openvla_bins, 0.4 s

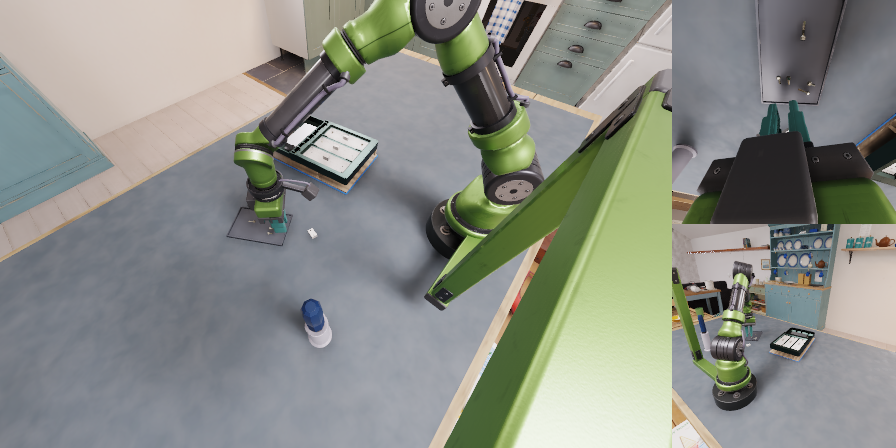R -135 0 581, 0 54 84, -6 -84 54, 16. Camera 533, 0 -55 -84

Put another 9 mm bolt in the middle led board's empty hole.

98 137 138 128 128 128 44
